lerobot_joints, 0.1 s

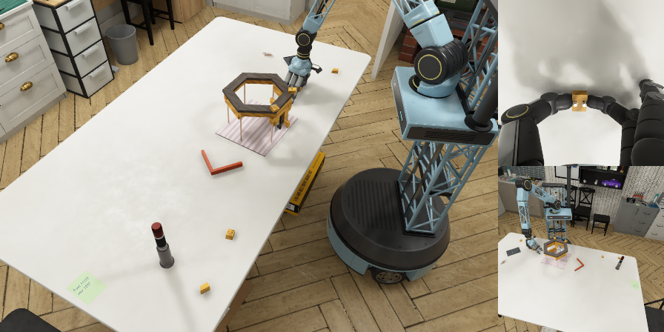R joints 45 46 15 117 -22 19 -75, 548 -290 4, 4 6 -100, 49 87 7, 19, tips 0 -25 157, 30 108 170, 0 18 160, -30 108 170. Torso joints 504. Base. Camera 581 1306 1154, 9 -67 -73, -99 -13 0
{"j1.pos": 45.3, "j2.pos": 46.3, "j3.pos": 15.2, "j4.pos": 116.9, "j5.pos": -21.8, "j6.pos": 19.3, "j7.pos": -74.7, "grip.pos": 13, "thumb_x.pos": 0.0, "thumb_y.pos": -24.8, "thumb_z.pos": 157.0, "index_x.pos": 30.3, "index_y.pos": 107.7, "index_z.pos": 169.9, "middle_x.pos": 0.0, "middle_y.pos": 17.7, "middle_z.pos": 160.0, "ring_x.pos": -30.3, "ring_y.pos": 108.1, "ring_z.pos": 169.9, "t1.pos": 503.8, "forward.pos": 0.0, "left.pos": 0.0, "turn_left.pos": 0.0}

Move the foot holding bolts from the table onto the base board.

{"j1.pos": 43.9, "j2.pos": 46.2, "j3.pos": 14.0, "j4.pos": 117.0, "j5.pos": -22.2, "j6.pos": 19.1, "j7.pos": -73.8, "grip.pos": 3, "thumb_x.pos": 0.0, "thumb_y.pos": -22.4, "thumb_z.pos": 156.3, "index_x.pos": 30.3, "index_y.pos": 101.3, "index_z.pos": 173.7, "middle_x.pos": 0.0, "middle_y.pos": 11.6, "middle_z.pos": 157.4, "ring_x.pos": -30.3, "ring_y.pos": 103.3, "ring_z.pos": 172.9, "t1.pos": 503.7, "forward.pos": 0.0, "left.pos": -0.1, "turn_left.pos": 0.0}
